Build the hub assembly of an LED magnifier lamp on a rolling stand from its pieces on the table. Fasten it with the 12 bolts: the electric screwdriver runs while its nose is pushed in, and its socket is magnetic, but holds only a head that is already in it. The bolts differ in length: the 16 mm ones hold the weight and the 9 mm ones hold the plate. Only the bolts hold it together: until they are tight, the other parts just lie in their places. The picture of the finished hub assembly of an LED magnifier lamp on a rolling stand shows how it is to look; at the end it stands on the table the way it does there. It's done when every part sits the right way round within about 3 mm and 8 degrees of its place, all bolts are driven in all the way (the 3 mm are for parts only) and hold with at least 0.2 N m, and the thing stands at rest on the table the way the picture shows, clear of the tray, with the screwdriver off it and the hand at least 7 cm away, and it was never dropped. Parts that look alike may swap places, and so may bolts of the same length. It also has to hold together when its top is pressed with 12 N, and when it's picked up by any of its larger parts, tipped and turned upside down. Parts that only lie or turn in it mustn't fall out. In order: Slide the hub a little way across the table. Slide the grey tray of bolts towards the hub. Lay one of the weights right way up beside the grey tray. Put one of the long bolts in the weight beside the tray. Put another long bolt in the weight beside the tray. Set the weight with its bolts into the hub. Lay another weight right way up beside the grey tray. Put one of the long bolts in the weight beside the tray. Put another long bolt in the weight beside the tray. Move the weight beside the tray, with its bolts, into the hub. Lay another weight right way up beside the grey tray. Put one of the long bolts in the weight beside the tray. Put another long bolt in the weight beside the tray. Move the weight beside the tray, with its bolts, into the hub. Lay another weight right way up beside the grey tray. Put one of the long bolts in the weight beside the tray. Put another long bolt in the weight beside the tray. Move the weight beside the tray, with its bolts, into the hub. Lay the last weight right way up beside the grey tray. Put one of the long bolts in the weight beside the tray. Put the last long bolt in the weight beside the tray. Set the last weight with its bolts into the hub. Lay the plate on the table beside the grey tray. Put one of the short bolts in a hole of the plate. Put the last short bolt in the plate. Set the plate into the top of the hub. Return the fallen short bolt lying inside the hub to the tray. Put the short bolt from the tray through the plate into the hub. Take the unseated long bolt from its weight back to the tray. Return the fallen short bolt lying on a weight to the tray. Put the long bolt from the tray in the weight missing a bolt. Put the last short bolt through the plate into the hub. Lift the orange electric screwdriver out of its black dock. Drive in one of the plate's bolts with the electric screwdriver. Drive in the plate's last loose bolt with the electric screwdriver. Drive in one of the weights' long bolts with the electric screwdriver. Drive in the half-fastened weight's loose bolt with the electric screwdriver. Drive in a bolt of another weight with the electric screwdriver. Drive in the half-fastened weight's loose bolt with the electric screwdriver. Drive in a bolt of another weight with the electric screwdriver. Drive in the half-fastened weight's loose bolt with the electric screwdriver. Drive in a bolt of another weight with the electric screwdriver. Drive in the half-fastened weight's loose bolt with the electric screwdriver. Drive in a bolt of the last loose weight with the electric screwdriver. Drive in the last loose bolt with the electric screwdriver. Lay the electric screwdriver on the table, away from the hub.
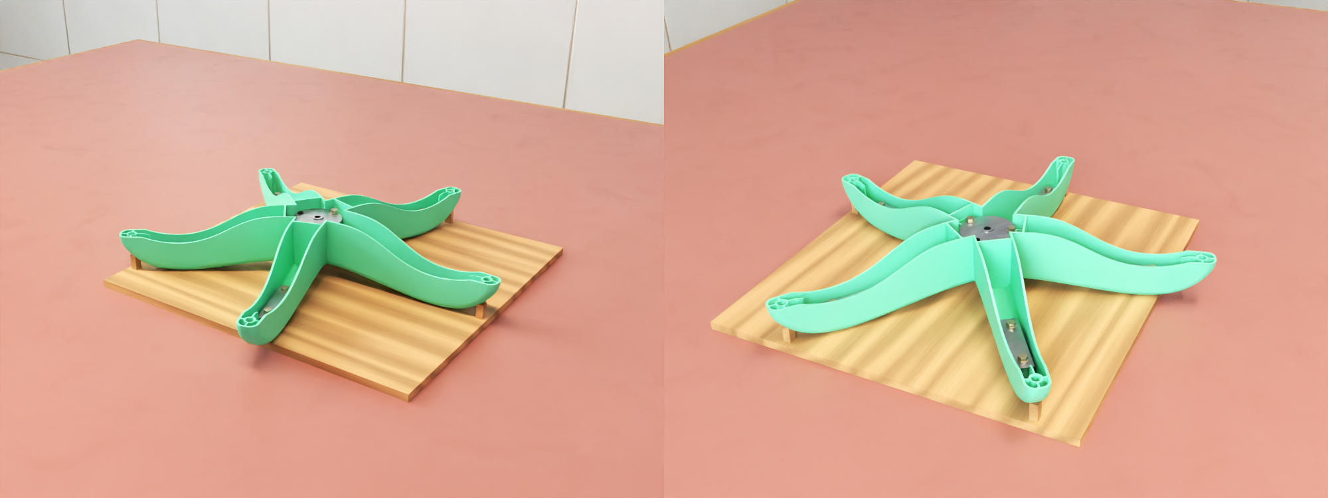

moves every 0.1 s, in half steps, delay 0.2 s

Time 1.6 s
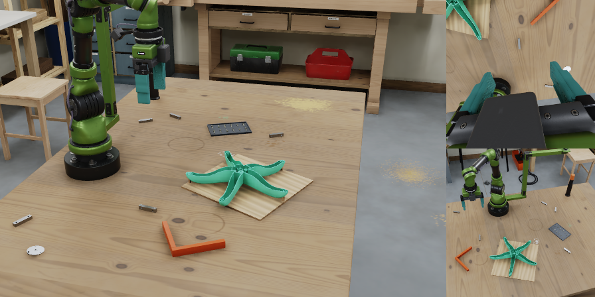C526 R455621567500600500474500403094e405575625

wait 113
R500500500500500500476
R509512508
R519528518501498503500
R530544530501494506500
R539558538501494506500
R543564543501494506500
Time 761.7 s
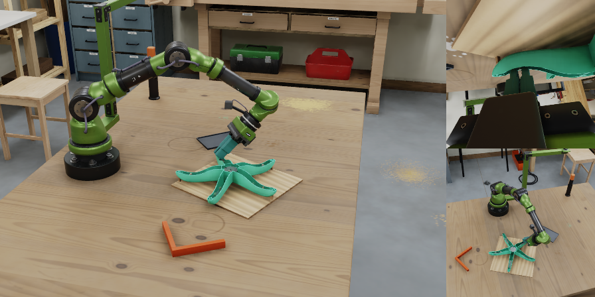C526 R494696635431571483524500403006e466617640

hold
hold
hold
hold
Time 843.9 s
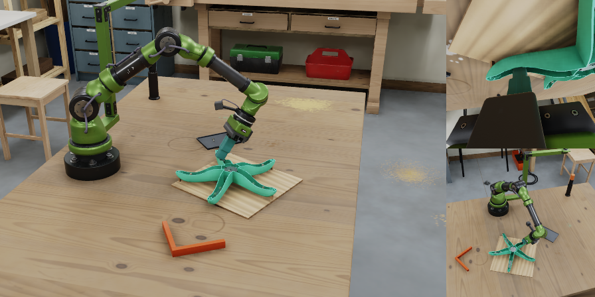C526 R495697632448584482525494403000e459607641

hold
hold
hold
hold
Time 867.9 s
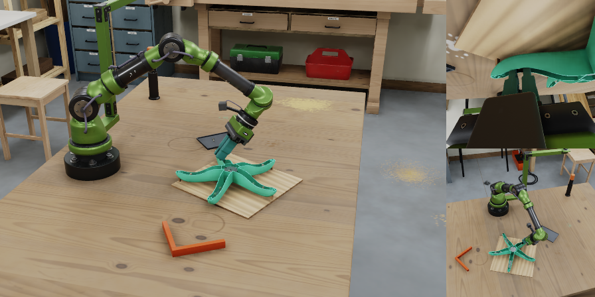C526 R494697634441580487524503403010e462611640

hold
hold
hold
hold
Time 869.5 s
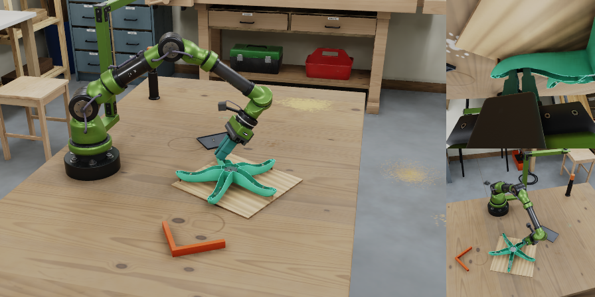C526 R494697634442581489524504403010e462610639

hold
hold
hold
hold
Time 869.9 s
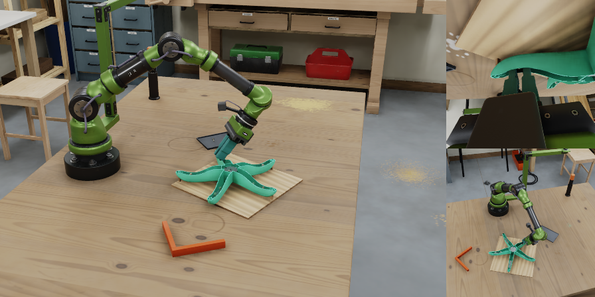C526 R494697634442581489524504403010e462610639

hold
hold
hold
hold
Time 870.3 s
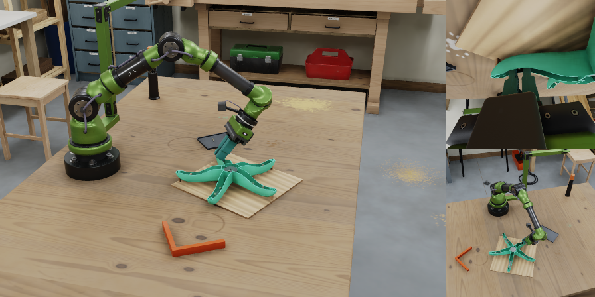C526 R494697634442581489524504403010e462610639

hold
hold
hold
hold
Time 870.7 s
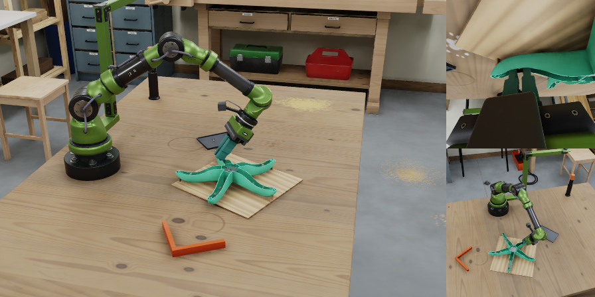C526 R494697634442581489524504403010e462610639

hold
hold
hold
hold
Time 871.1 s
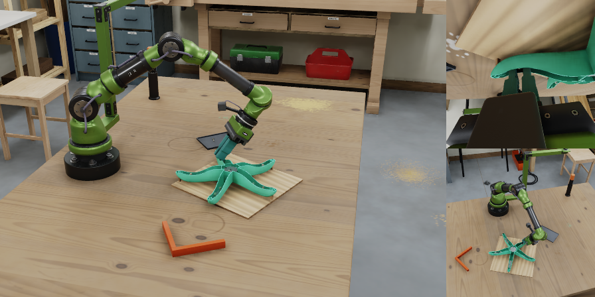C526 R494697634442581489524504403010e462610639

hold
hold
hold
hold
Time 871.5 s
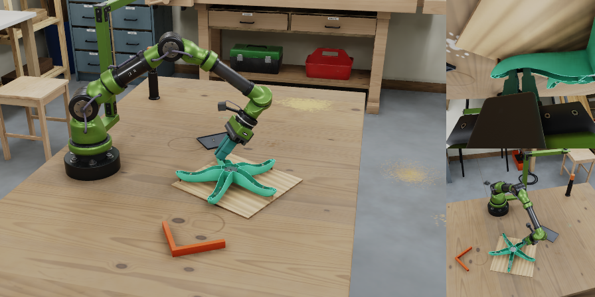C526 R494697634442581489524504403010e462610639

hold
hold
hold
hold
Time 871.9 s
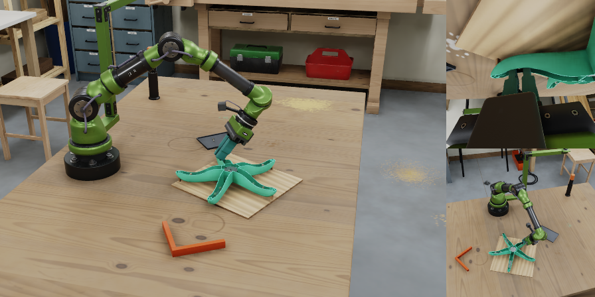C526 R494697634442581489524504403010e462610639

hold
hold
hold
hold
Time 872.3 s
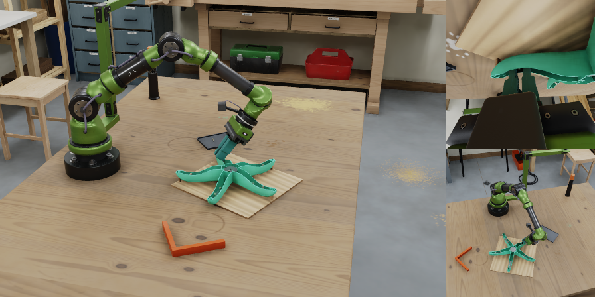C526 R494697634442581489524504403010e462610639

hold
hold
hold
hold
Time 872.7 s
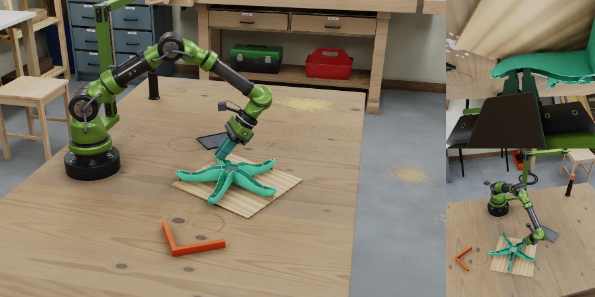C526 R494697634442581489524504403010e462610639

hold
hold
hold
hold
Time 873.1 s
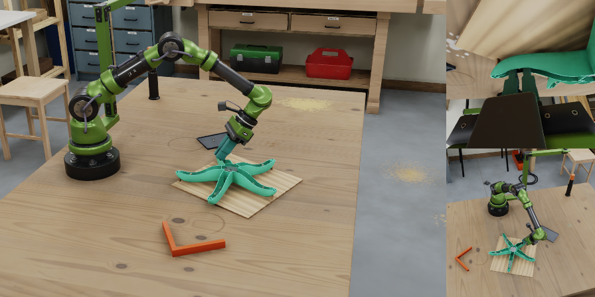C526 R494697634442581489524504403010e462610639

hold
hold
hold
hold
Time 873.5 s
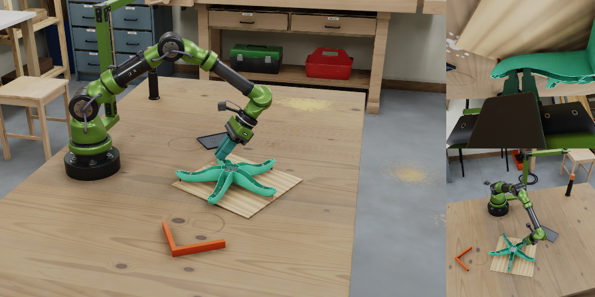C526 R494697634442581489524504403010e462610639

hold
hold
R498504499500500500497
hold
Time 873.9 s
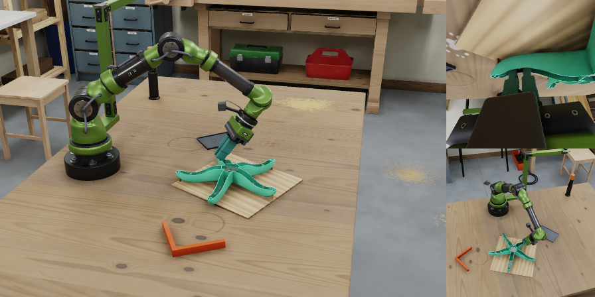C526 R494697634442581489524504403010e462610639

hold
R498504499500500500508
hold
R498504499500500500497
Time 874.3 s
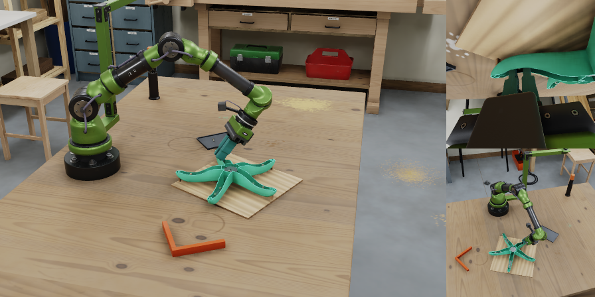C526 R494697634442581489524504403008e462610639

hold
hold
R498504499500500500508
hold
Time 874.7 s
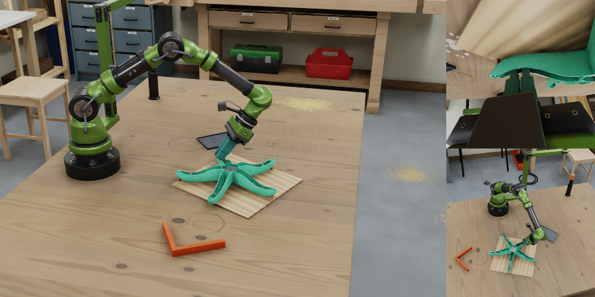C526 R494697634442581489524504403006e462610639

hold
hold
hold
hold
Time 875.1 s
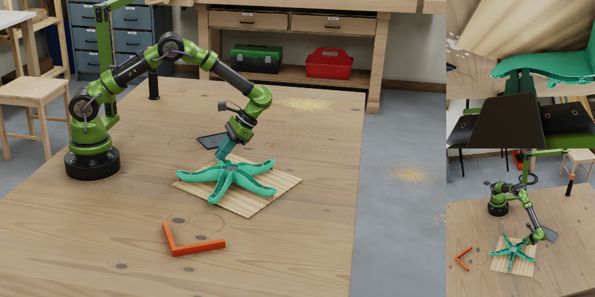C526 R494697634442581489524504403006e462610639

hold
hold
hold
hold
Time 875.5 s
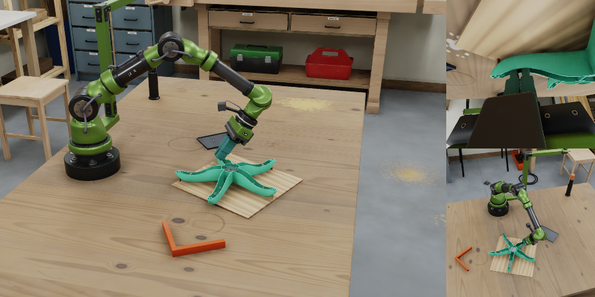C526 R494697634442581489524504403006e462610639

hold
hold
hold
hold
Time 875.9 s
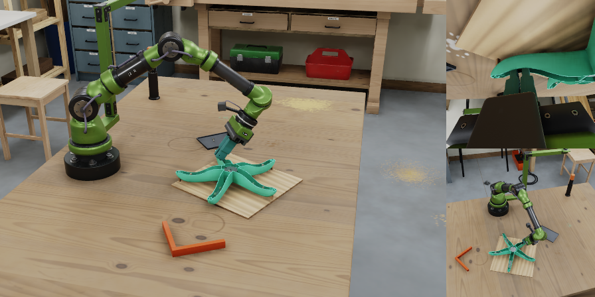C526 R494697634442581489524504403006e462610639

hold
hold
hold
hold
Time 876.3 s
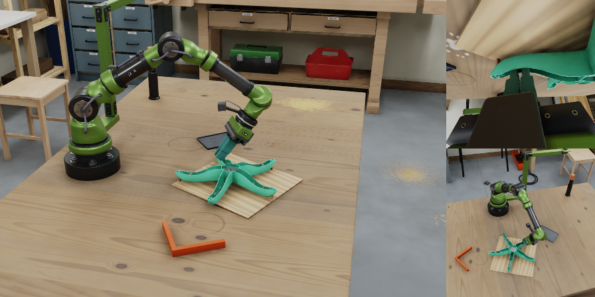C526 R494697634442581489524504403006e462610639

hold
hold
hold
hold
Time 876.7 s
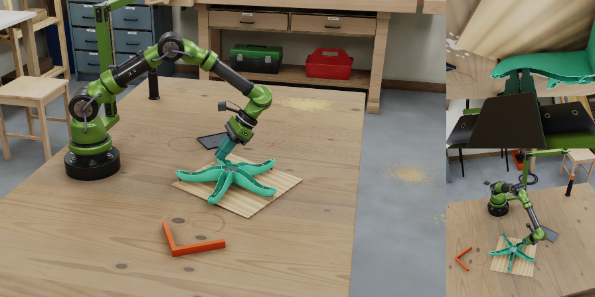C526 R494697634442581489524504403006e462610639

hold
hold
hold
hold
hold
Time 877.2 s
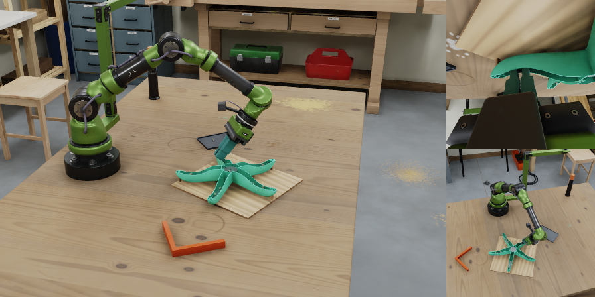C526 R494697634442581489524504403006e462610639

hold
hold
hold
hold
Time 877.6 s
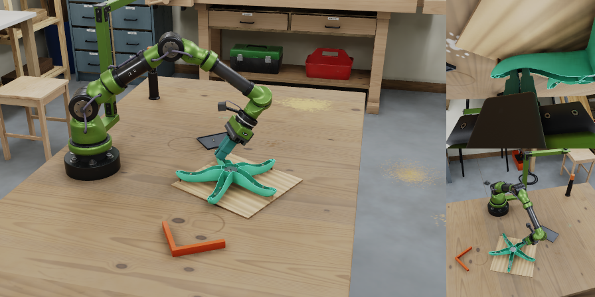C526 R494697634442581489524504403006e462610639

hold
hold
hold
hold
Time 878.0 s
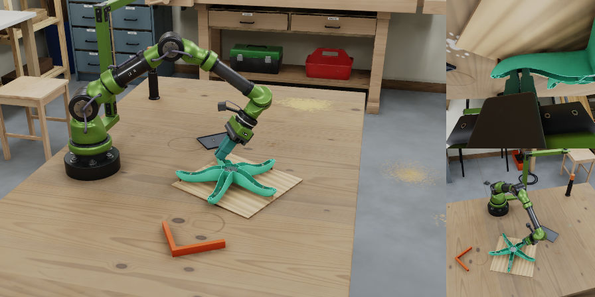C526 R494697634442581489524504403006e462610639

hold
hold
hold
hold
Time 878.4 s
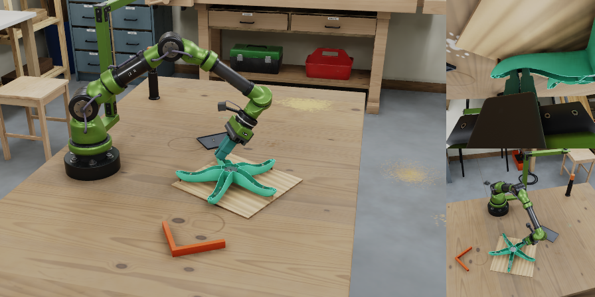C526 R494697634442581489524504403006e462610639

hold
hold
hold
hold
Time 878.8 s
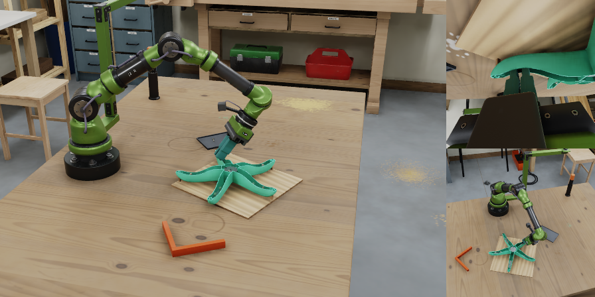C526 R494697634442581489524504403006e462610639

hold
hold
hold
hold
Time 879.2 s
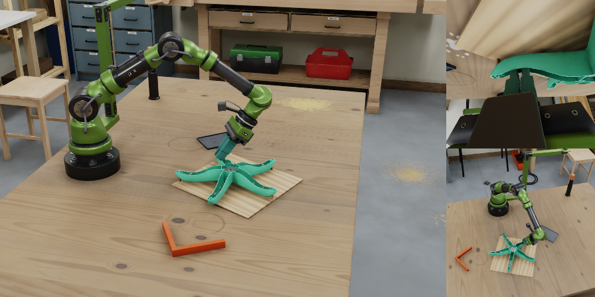C526 R494697634442581489524504403006e462610639

hold
hold
hold
hold
